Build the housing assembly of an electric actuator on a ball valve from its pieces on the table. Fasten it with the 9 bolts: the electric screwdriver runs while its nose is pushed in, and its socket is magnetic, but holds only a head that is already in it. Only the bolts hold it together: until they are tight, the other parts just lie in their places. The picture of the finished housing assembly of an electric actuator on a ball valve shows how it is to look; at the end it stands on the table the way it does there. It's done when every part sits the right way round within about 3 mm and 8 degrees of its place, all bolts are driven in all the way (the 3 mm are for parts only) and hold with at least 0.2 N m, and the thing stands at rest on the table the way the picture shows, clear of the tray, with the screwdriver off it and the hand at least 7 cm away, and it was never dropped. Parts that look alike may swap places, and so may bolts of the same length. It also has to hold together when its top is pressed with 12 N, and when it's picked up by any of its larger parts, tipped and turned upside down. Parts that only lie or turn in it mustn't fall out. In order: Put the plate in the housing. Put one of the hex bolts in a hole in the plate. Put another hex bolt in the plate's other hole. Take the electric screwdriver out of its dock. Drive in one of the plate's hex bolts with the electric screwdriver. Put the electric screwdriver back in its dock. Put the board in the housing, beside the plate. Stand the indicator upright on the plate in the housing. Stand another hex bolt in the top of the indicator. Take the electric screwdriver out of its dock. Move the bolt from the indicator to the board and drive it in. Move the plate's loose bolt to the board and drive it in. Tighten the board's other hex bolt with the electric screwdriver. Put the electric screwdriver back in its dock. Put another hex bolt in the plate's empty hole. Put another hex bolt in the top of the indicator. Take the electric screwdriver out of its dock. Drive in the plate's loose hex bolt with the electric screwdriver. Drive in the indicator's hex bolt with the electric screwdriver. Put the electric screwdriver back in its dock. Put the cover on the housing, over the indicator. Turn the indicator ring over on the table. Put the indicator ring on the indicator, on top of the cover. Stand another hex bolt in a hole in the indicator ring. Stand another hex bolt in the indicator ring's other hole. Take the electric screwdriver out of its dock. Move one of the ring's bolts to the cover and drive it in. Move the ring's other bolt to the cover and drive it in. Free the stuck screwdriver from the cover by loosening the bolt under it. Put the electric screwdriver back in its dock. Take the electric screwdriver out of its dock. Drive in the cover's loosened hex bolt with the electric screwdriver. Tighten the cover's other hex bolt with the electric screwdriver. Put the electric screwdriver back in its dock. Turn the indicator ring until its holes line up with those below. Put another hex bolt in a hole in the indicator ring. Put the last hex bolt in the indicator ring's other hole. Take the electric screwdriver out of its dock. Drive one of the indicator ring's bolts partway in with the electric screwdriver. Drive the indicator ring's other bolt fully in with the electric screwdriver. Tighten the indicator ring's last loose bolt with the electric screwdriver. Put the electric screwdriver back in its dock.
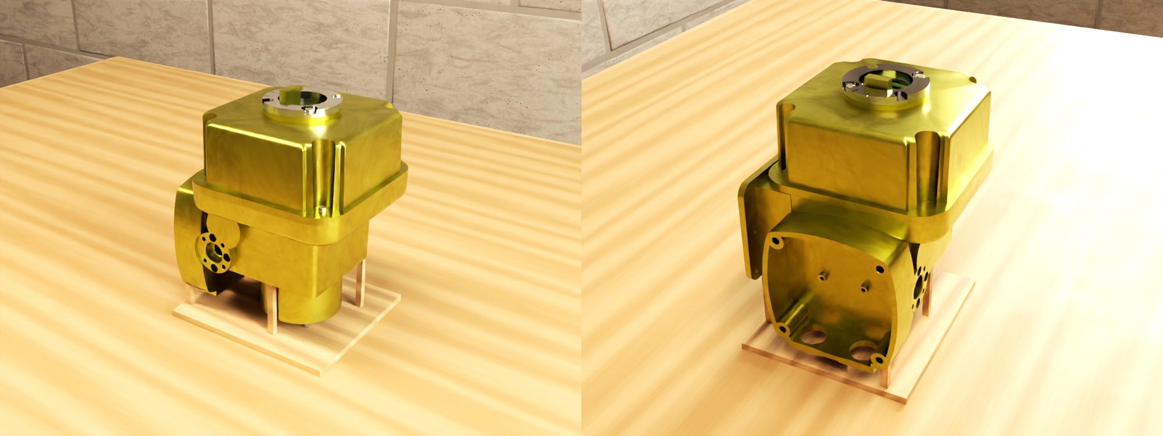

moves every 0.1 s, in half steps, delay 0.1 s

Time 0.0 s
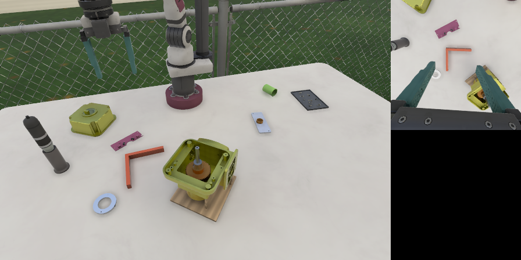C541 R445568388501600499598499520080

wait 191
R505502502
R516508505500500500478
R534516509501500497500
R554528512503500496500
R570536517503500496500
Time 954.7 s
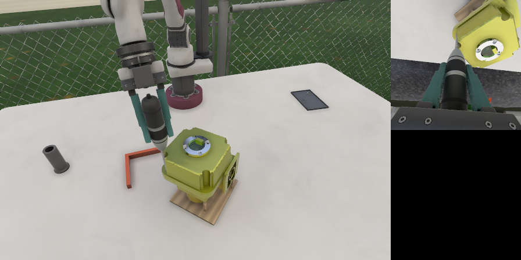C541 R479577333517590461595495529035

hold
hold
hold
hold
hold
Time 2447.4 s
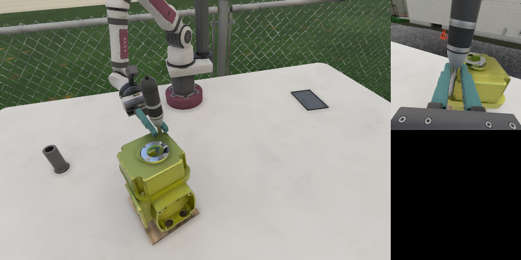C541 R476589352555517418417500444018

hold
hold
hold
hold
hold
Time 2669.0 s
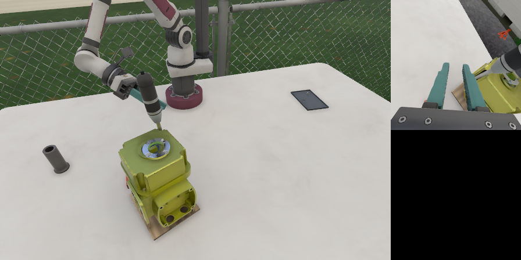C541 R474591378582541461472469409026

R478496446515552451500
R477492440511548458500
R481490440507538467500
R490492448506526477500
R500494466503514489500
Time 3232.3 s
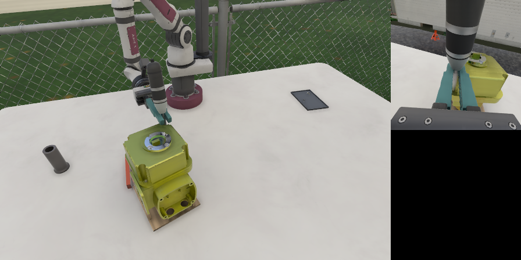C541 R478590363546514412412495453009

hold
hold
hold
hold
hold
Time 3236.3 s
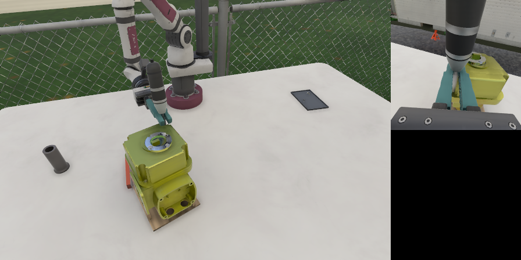C541 R478590362546515412412496453010

hold
hold
hold
hold
hold
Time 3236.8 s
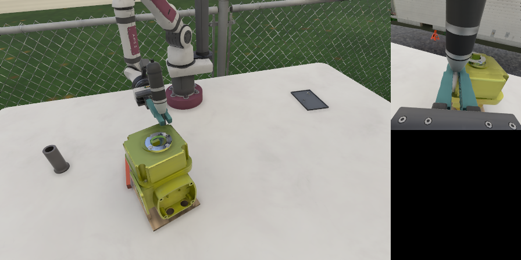C541 R478590362546515412412495453009

hold
hold
hold
hold
hold
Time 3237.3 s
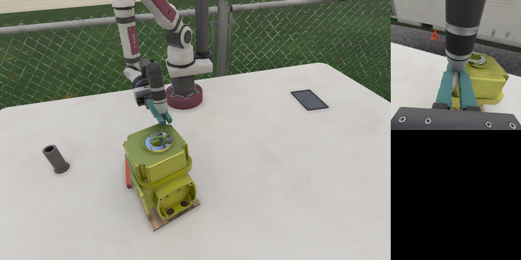C541 R478590362546515413412496453009

hold
hold
hold
hold
hold
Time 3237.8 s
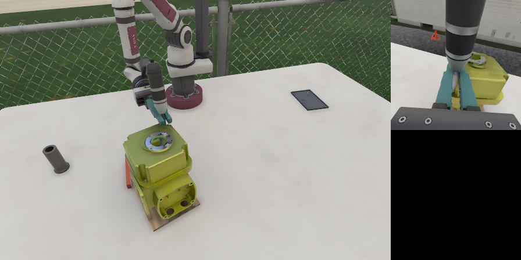C541 R478590362546515413412496453010

hold
hold
hold
hold
hold
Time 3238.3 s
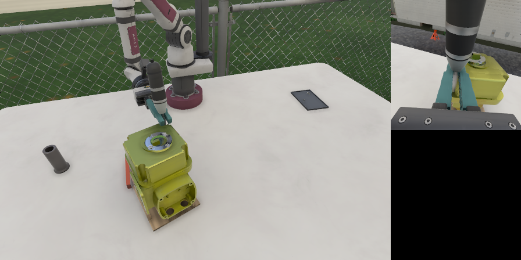C541 R478590362546515412412496453009

hold
hold
hold
hold
hold
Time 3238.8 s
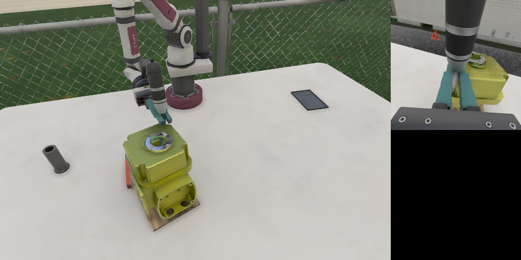C541 R478590362546515413412496453009

R498498501
hold
hold
R500496500
R500496500
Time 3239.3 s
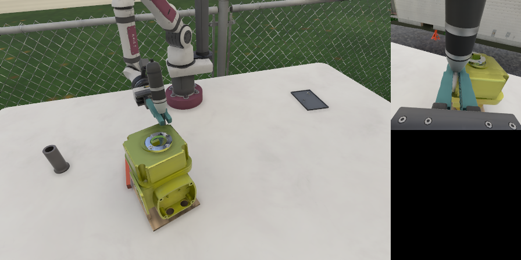C541 R478590362546515413412496453009

R500496500
hold
hold
R500498500
hold
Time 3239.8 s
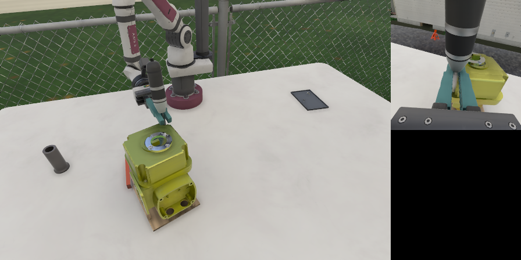C541 R478589362546515412412495453009

hold
hold
hold
hold
hold
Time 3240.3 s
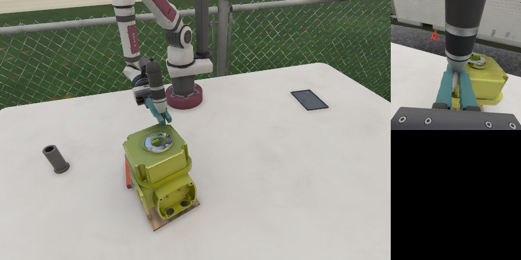C541 R478589362546515412412496453009

hold
hold
hold
hold
R500498500
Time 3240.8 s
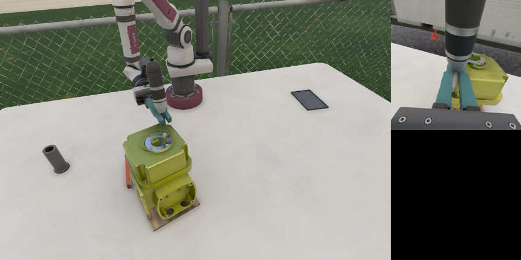C541 R478589362546515412412496453009

R500496500
hold
hold
R500498500
R500498500
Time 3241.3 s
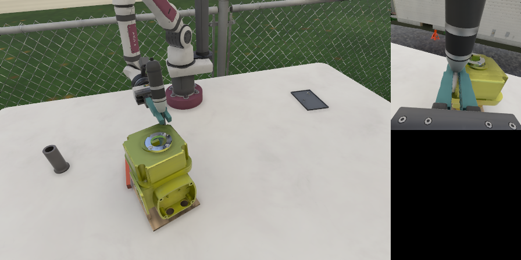C541 R478589362546515412412496453009

hold
hold
hold
hold
hold
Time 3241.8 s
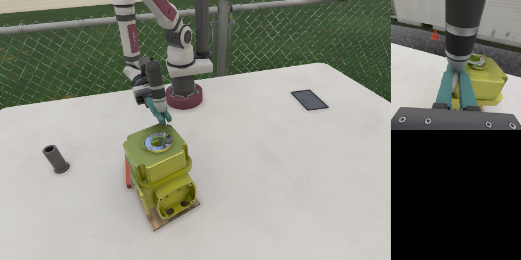C541 R478589362546515412412496453009

hold
hold
hold
hold
hold
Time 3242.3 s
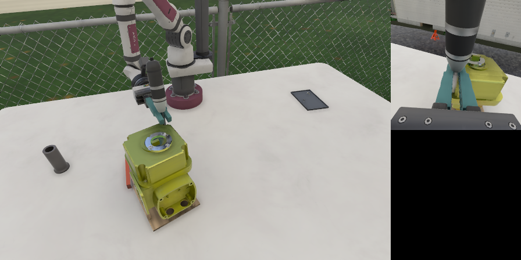C541 R478589362546515412412496453009

hold
hold
hold
hold
R500502500
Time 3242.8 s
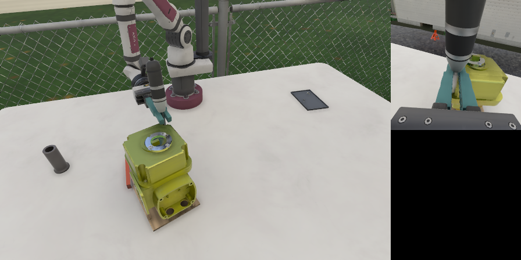C541 R478589362546515412412496453009

hold
R498502501
R498502501
R500504500
hold
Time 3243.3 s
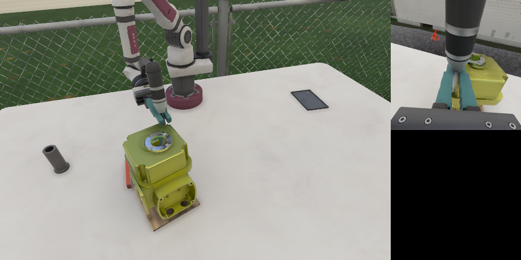C541 R478589362546515412412496453009

hold
hold
hold
hold
hold
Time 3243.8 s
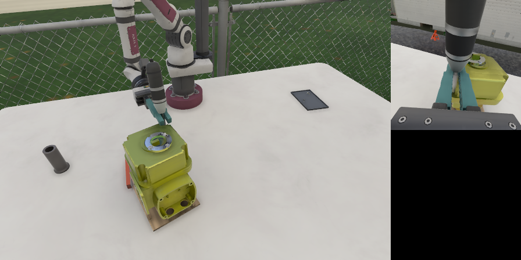C541 R478590362546514412412496453009

hold
hold
hold
hold
hold
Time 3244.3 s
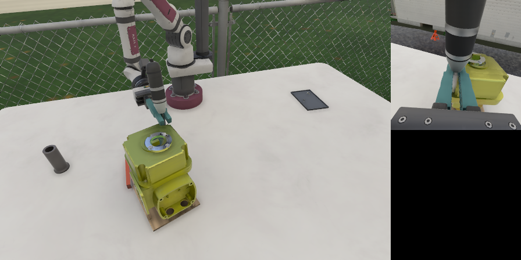C541 R478590362546514412412496453009

hold
hold
hold
hold
hold
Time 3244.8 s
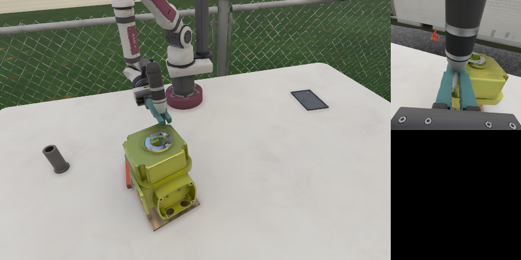C541 R478590362546515412412496453009

hold
hold
hold
hold
hold
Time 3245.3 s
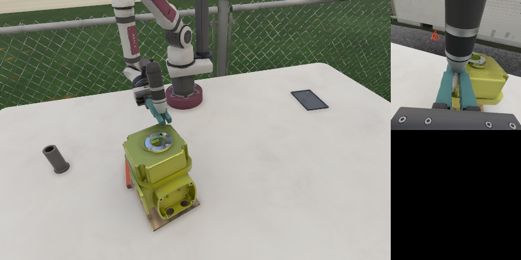C541 R478590362546515412412495453009

hold
hold
hold
hold
hold
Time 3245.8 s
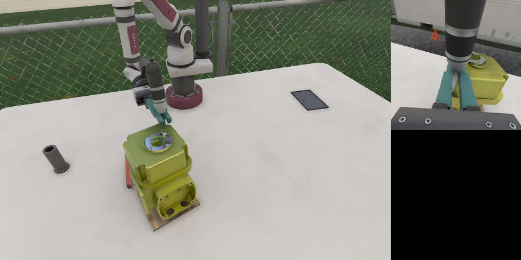C541 R478590362546515412412495453009

hold
hold
hold
hold
hold
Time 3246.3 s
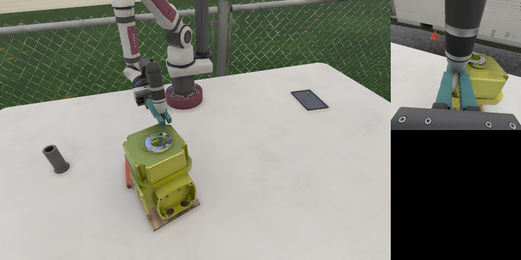C541 R478590362546515412412496453009

hold
hold
hold
hold
hold
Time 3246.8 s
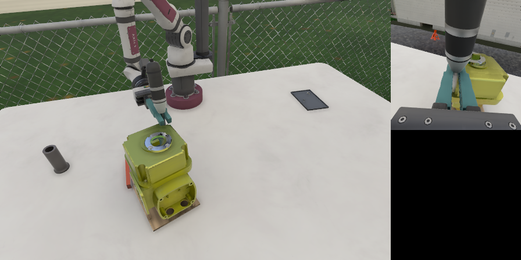C541 R478590362546515412412495453009

hold
hold
hold
hold
hold
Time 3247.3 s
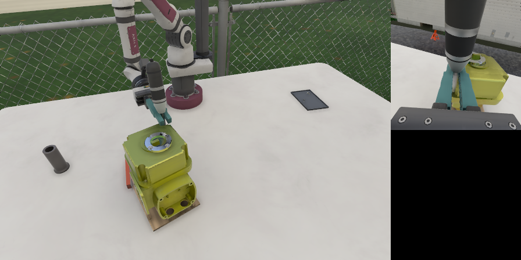C541 R478590362546515412412495453009

hold
hold
hold
hold
hold
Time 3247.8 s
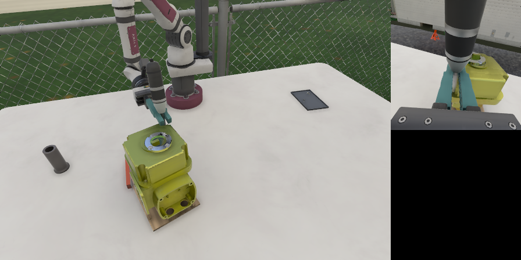C541 R478590362546515412412495453009

hold
hold
hold
hold
hold
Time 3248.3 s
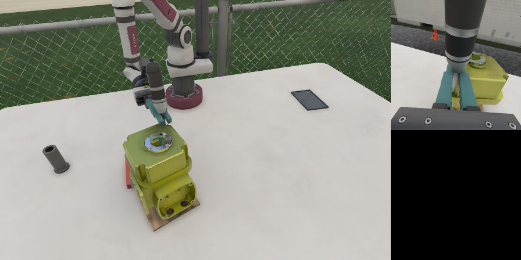C541 R478590362546515412412495453009

hold
R501500497
R502500495
R502498492
R503498489500500500500
